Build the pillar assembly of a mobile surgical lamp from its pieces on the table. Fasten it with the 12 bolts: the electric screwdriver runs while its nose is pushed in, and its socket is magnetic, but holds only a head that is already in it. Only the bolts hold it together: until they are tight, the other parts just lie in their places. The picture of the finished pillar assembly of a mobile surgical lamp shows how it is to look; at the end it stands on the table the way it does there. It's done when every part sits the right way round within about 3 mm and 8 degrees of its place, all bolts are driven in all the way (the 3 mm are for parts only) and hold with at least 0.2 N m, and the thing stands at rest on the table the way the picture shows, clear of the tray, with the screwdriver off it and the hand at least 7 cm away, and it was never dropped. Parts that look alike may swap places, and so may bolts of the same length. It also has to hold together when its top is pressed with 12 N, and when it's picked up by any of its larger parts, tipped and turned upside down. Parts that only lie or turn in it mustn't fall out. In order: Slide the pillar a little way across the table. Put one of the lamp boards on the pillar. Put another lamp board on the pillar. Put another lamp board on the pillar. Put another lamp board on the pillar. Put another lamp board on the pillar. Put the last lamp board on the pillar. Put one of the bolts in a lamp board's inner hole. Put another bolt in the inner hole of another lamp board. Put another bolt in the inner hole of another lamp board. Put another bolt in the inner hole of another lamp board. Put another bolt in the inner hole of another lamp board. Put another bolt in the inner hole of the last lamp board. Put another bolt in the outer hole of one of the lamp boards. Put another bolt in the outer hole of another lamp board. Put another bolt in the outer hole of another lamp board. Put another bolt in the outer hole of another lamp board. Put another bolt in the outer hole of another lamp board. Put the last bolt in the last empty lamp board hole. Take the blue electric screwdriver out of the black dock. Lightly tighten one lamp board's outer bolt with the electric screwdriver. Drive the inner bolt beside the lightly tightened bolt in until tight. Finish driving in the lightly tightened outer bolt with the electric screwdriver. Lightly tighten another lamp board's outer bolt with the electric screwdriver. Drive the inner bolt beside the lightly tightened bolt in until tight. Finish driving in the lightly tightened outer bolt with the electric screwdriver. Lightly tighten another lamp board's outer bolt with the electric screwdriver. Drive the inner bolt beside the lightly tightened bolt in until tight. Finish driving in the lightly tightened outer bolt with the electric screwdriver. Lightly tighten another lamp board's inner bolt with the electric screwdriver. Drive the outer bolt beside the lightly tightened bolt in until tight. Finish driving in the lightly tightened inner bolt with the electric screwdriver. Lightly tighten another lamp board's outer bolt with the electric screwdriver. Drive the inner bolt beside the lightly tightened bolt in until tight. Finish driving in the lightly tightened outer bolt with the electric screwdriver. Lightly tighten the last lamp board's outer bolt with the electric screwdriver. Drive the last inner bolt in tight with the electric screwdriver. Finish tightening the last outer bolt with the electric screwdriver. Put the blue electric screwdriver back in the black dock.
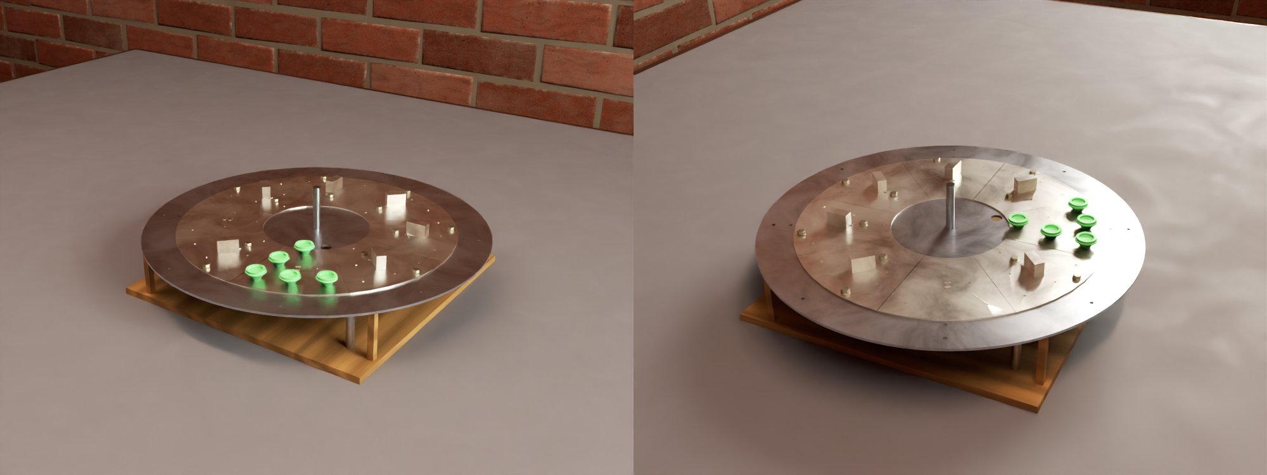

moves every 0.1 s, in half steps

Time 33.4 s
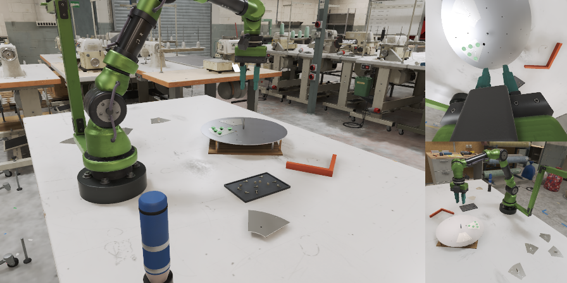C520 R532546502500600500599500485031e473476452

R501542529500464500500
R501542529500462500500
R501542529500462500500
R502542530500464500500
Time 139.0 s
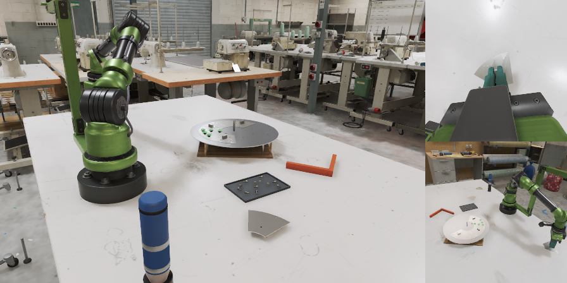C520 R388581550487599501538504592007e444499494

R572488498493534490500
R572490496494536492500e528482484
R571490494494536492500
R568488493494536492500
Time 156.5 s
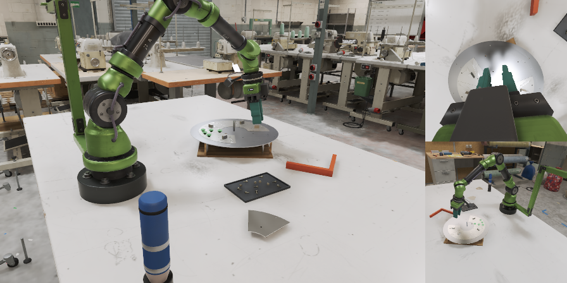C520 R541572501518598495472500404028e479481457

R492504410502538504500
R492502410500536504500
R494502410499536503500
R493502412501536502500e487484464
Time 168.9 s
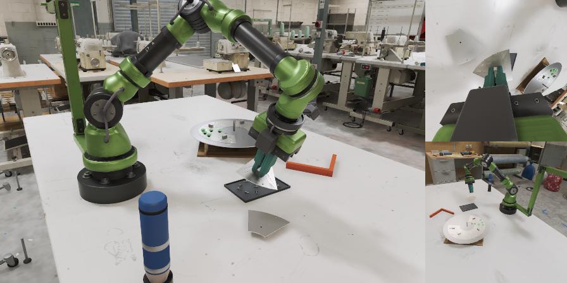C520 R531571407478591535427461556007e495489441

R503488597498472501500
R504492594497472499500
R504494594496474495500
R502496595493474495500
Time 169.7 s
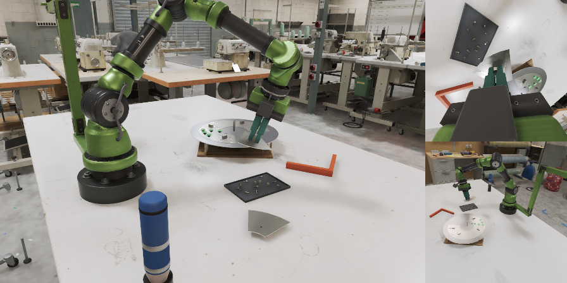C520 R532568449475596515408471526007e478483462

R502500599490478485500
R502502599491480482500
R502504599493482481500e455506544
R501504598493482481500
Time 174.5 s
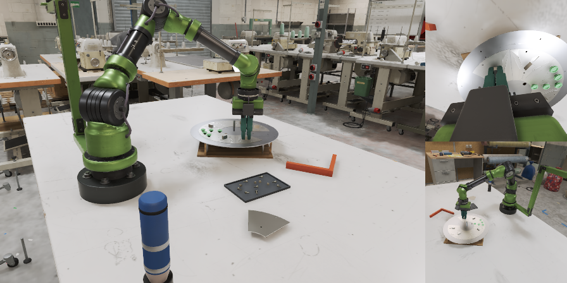C520 R531583491500600500400500501007e462490483

R499502503
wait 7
R499502503502500499521
R499500503
hold
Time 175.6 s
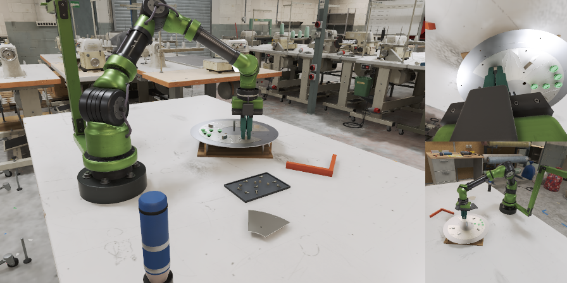C520 R530583492501600501400501501011e462490483

hold
hold
hold
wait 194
R500494500
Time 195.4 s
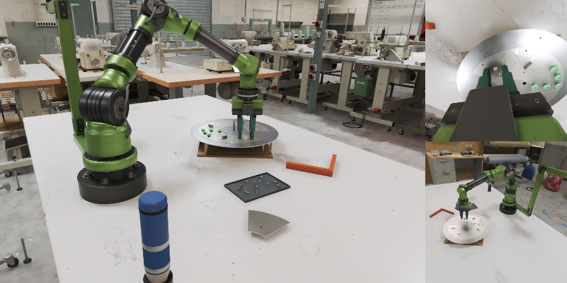C520 R530583492501600501400501501028e462490483

R499486498
R499476498
R501468497
R502464490500496504500
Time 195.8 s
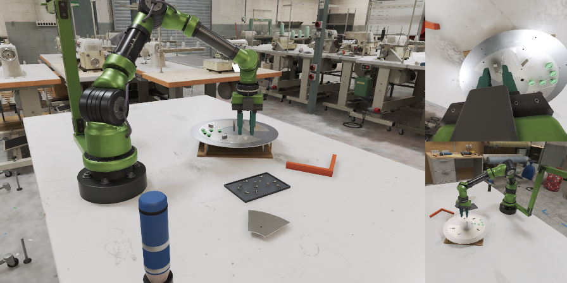C520 R530580491501600501400501501028e461488481

R502468477499492507488
R505480460499488512500
R509492445498482519500
R512504429498478523500
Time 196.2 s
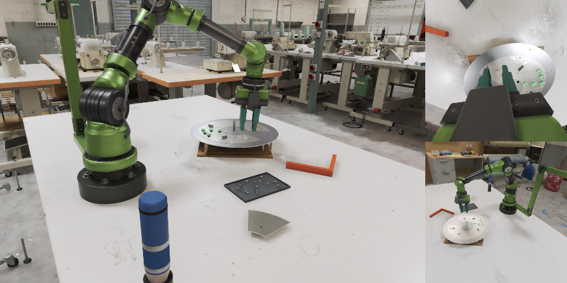C520 R531574483492600500401492492021e466486477

R512510420496476524500
R511512419494476525500
R509512418494474525500
R508512416494474523500
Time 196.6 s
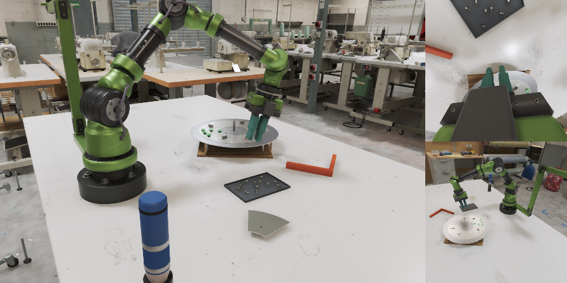C520 R534576466474596493407473474016e478489471

R511512417491474522500
R513512418489474523500
R515510417489476523500
R515510417488476521500
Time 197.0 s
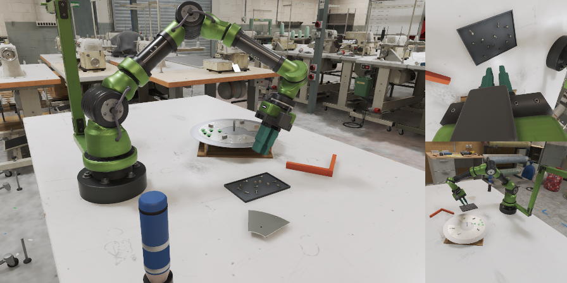C520 R536579447460589480420455460016e490495467

R515510417486474522500
R515512417486474522500e540542491
R517510416486474520500
R516510414483474520500
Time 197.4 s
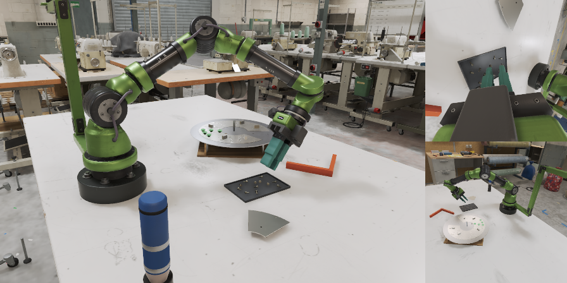C520 R540581429451579463438439451016e498504464

R516510414482474518500
R519510415482474518500
R519510417481476516500
R517510425484478512500
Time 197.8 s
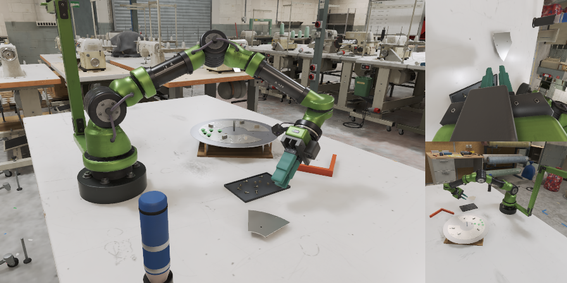C520 R544583410450566444457425451016e505512461

R515508439485482510500
R509504455488486508500
R506502472494490505500
R503502488
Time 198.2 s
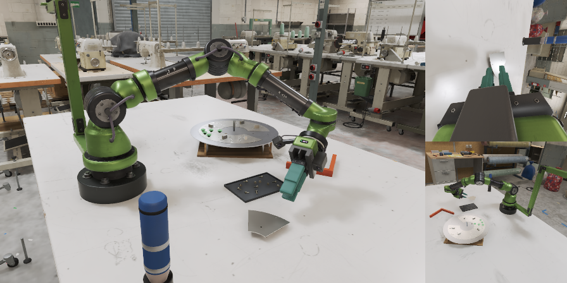C520 R546584400453558433467418453016e507517460

hold
hold
hold
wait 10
R497502499
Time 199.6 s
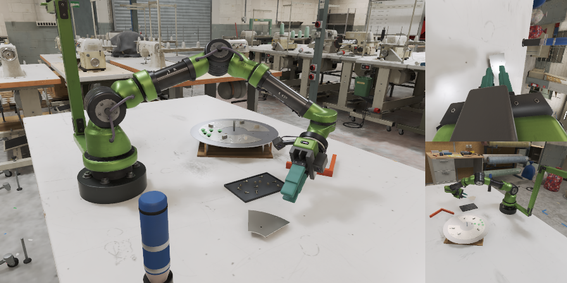C520 R546584400453557433467418453016e507517460

R493508495
R488518493
R482526491
R481528489
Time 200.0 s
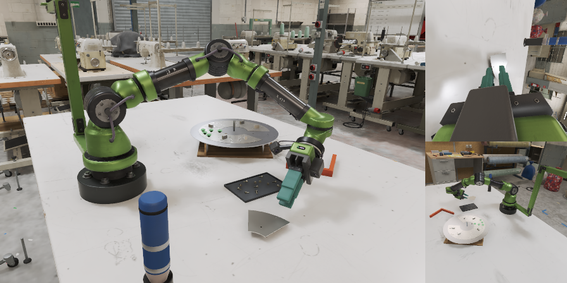C520 R543588398453557433467418453016e507517460

R484524490
R488520493
R493514495
R497508495
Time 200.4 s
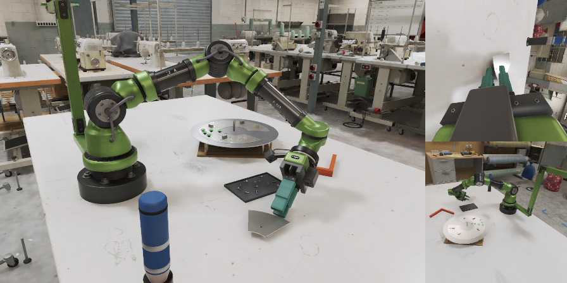C520 R541592396453557433467418453016e507518461

R499504498
hold
hold
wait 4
R499500498
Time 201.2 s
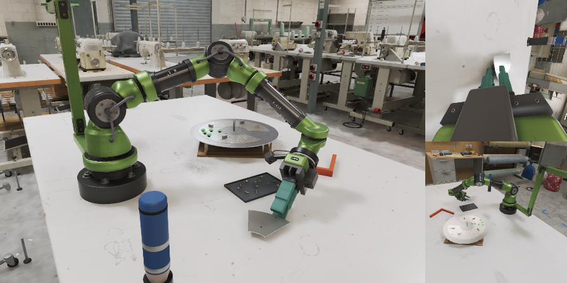C520 R541593396453557433467418453016e508518460

R496500495
R494500492
R496498491
R495498489
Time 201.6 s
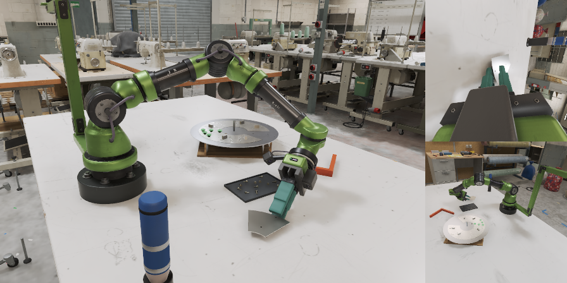C520 R540592394453557433467418453016e507517460

R492500488
R493500490
R493498490
R493498490
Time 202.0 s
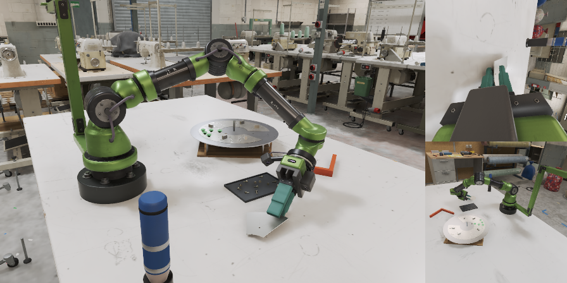C520 R538592392453557433467418453016e507516460

R493498490
R493494490
R494488492
R495484494
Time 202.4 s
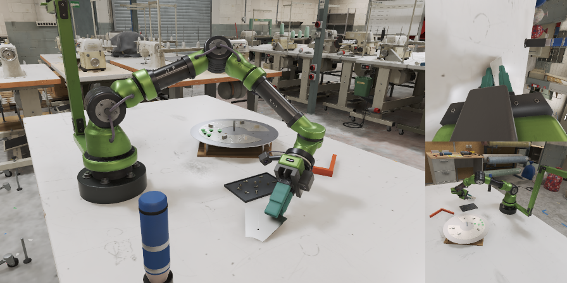C520 R536591390453558433467418453016e507515459

R497482495
R498484496
R497490499
hold
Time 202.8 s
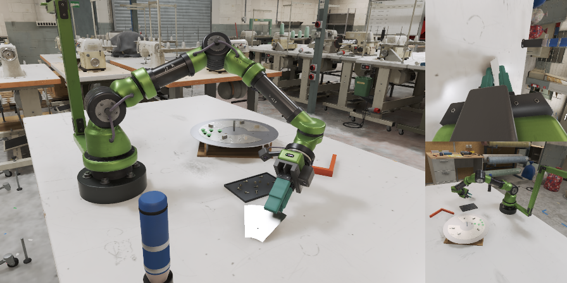C520 R536588390453558433467418453016e506513459

R500498500
R500498500500502500484
hold
hold
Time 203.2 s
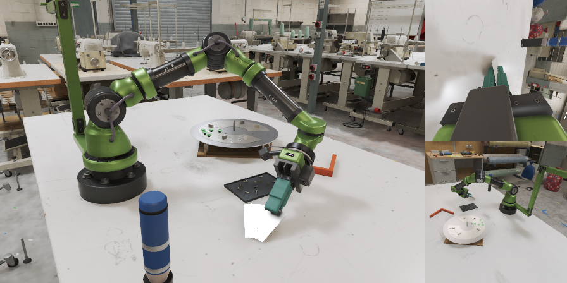C520 R536587390452558434467418453002e506512459

hold
hold
hold
hold
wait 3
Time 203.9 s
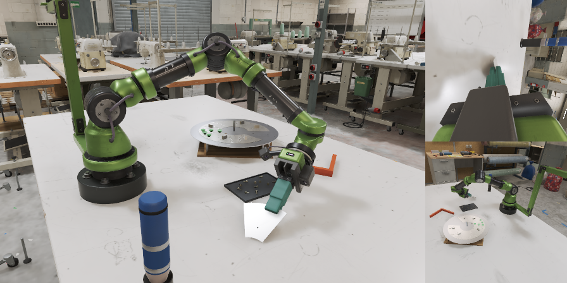C520 R536587389452557433467418454001e506513459

R501498502
R500490500
R500480500
R500470500
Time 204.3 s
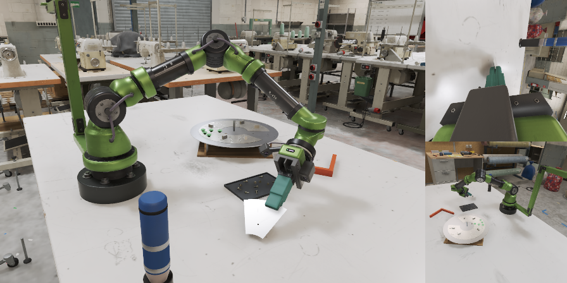C520 R536584389452557433467418453001e505511459

R500470500504494505500
R500476500512486514500
R500484500522472531500
R500492500534456552500
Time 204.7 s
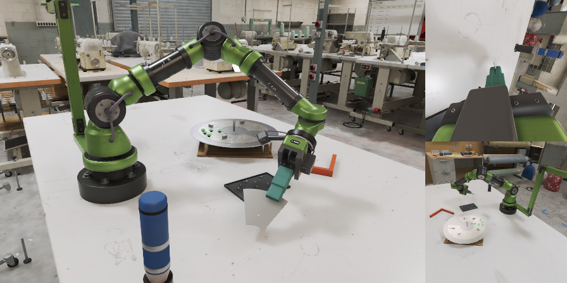C520 R536579389453558433489421439001e503506458

R500500500543444566500
R502500499548440570500
R500500500550440571500
R500500500550440571500
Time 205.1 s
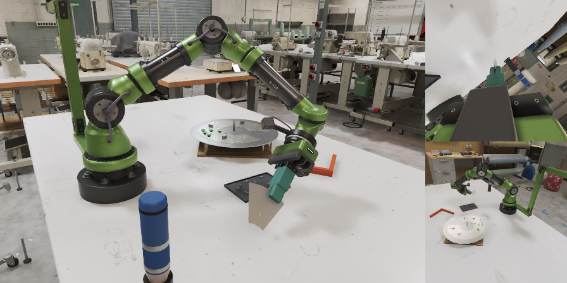C520 R536580389453557433554459427001e503503452

R500500500550440571500
R500500500550440571500
R500500500550438571500
R500500500550438571500
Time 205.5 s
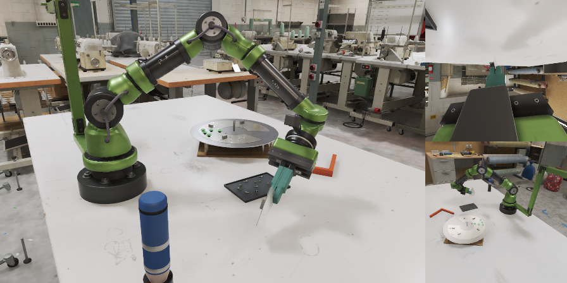C520 R536580390453557433588523458001e503500446

R500500500549440572500
R500500500549440572500
R500500500550438571500
R502500499550438571500
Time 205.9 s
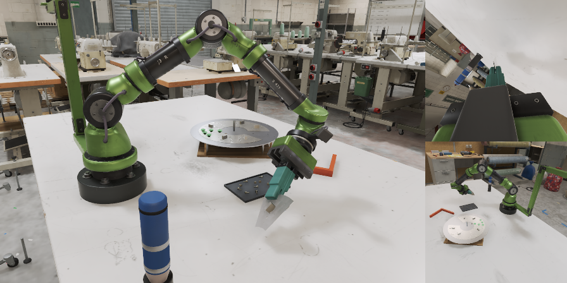C520 R536580390453557433567573514001e503499442

R500500500544446563500
R501500502535458549500
R500506500522474531500
R500516500509488513500
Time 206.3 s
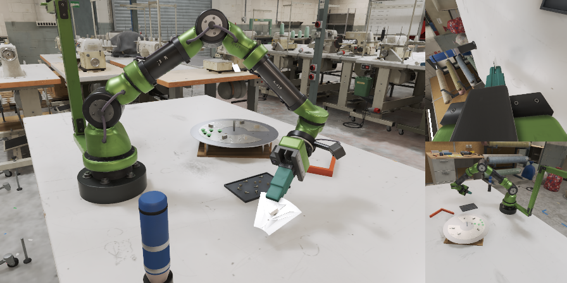C520 R536581390453557433534582546001e504499439

R500524500
R500526500
R500522500500500500500
R500518500
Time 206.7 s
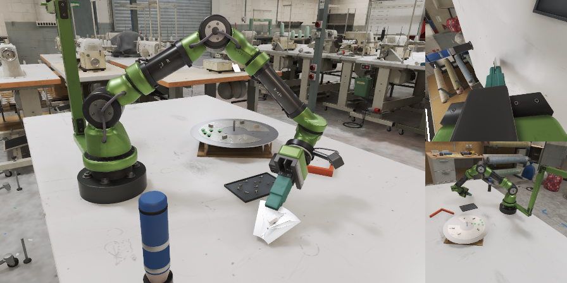C520 R536586390453557433533582546001e506502439

R500514500
R500510500
R500506500502500499519
R499506498
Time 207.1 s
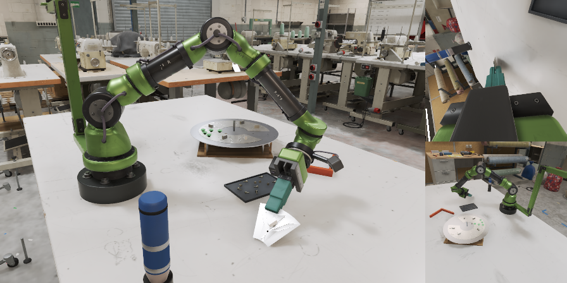C520 R536587390453557433533582546001e506503439

hold
hold
hold
hold
hold
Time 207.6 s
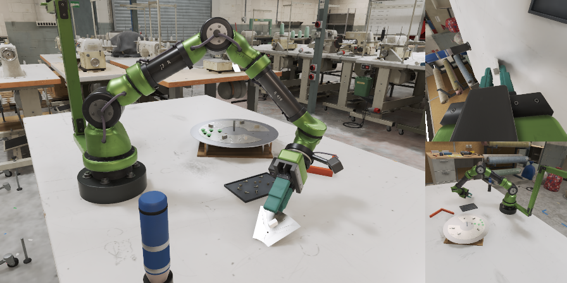C520 R536588390453557433533582547020e506503439

hold
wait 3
R501502502
R501506502
R502512504
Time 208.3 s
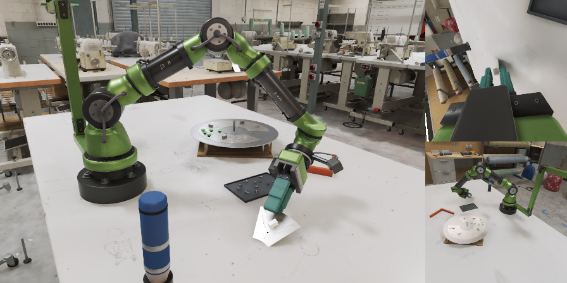C520 R536589390453558433533582547020e507503439

R504516503
R505518506
R507514510
R509510513504500498500
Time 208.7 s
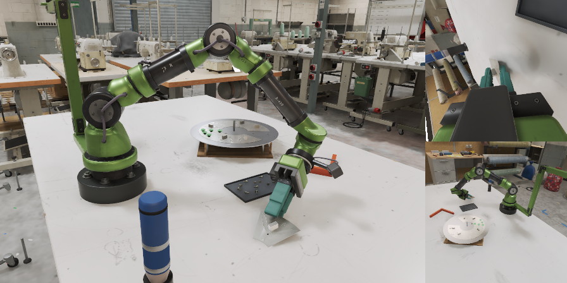C520 R537592391453558433533582547020e508506439

R510506515512500492500
R510504515520500486500
R510504515525500483500
R509504513525500483500
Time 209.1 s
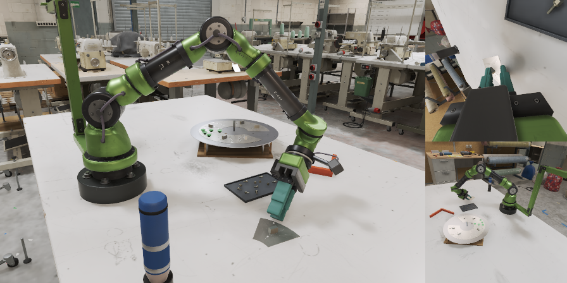C520 R539593395458570441540572557020e506501436

R509504509522500485500
R506502504514500488500
hold
R501498502
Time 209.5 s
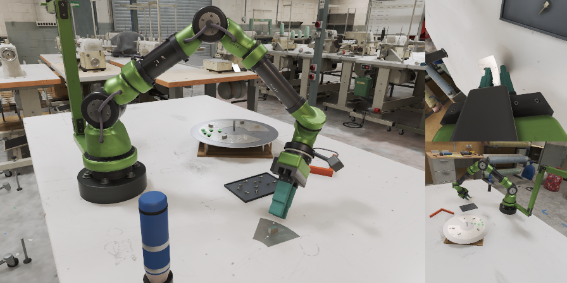C520 R540594396465579450546562564020e503497432

hold
hold
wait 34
R500498500
R499494498
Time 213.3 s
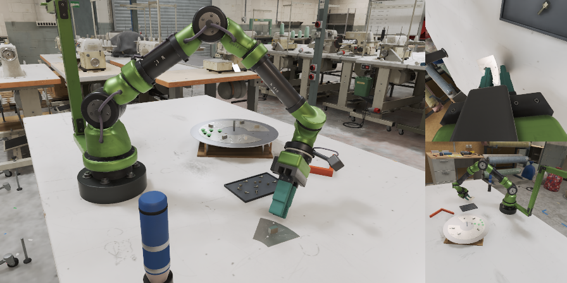C520 R540593396465579450545562564020e503497432

R499490498
R497486499499502498500
R497484499500506496508
R497482499501514493500
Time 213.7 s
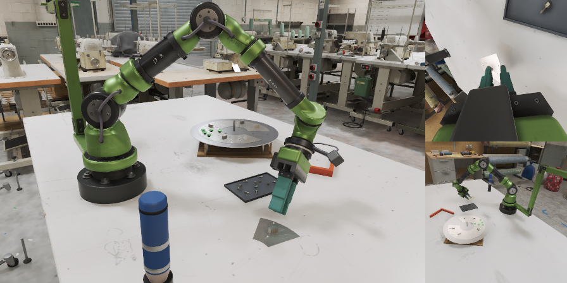C520 R540591396465579450548561563020e501495432

R496482497500520491500
R496486497500524487500
R494488496499528485500
R494488496498532483500
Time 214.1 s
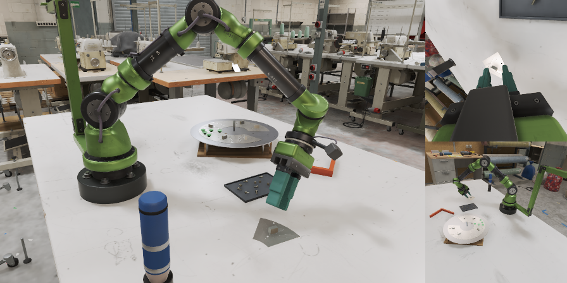C520 R539587395464583456564556553028e499492430

R496488497500532482500
R496490497500532482500
R496492495499532485500
R496494495499532485500
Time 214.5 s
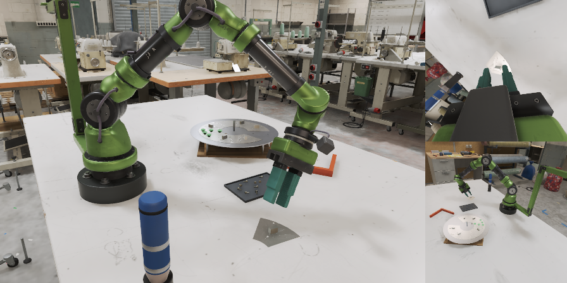C520 R538585394465587465581547535028e497489428

R496494497499532485500
R498496496501532484500
R498498496502532486500
R498498496500532487500
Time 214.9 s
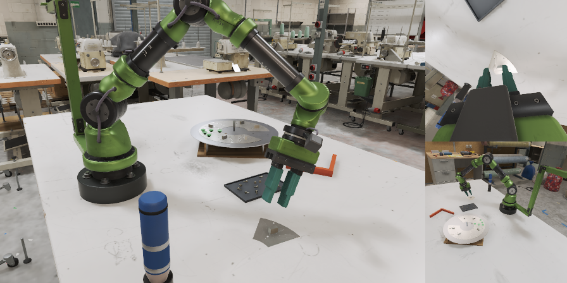C520 R538584393468591473592536514028e495487426

R498496496500532487500
R497496495500532487500
R497498495500532487500
R500500496500534487500
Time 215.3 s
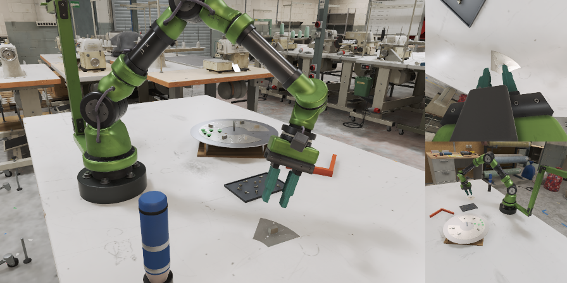C520 R537583392472594480596527490028e493486425

R500500496500534487500
R500498496500532487500
R499498494500532487500
R499500494501534488500
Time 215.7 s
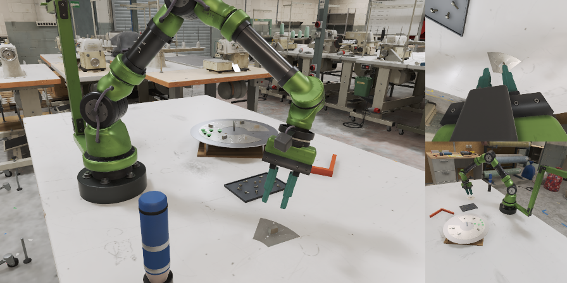C520 R537583391478597487593517466028e491484424

R500500496501534488500
R502498495501532488500
R500498496501534488500
R500500496501534488500
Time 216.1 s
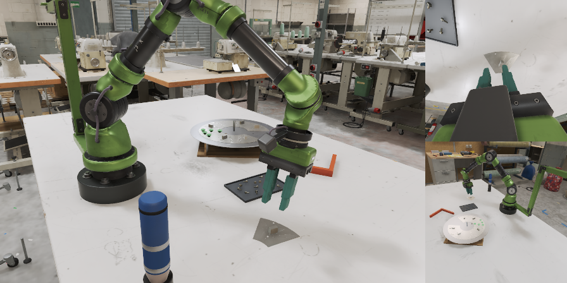C520 R537583390484598492582509443028e489483423

R502502495501534488500
R501502493501534488500
R501500493501534488500
R502500495502532490500
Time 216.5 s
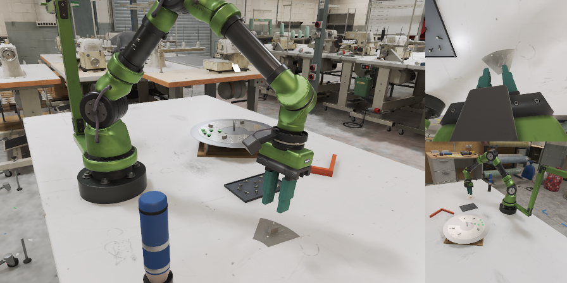C520 R538583389491600496565503424028e487481422

R502502495504532489500
R502502495502530490500
R502502495501528493500
R502502495501522493500
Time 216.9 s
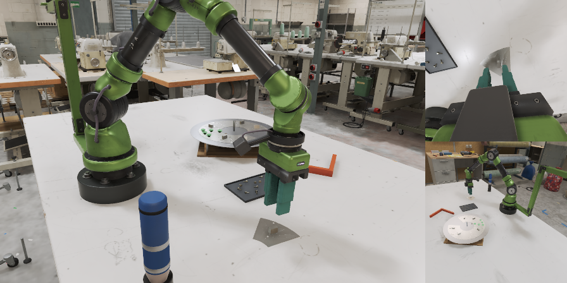C520 R538584388498600499546500411028e486481421

R501500497502514495500
hold
R500500500500502500500
hold
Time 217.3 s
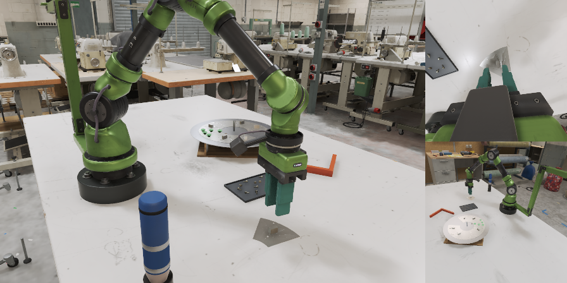C520 R538584387500600500540500408028e485480421

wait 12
R500502500
R498510496500498500500
R496520495
R495532494500496500500
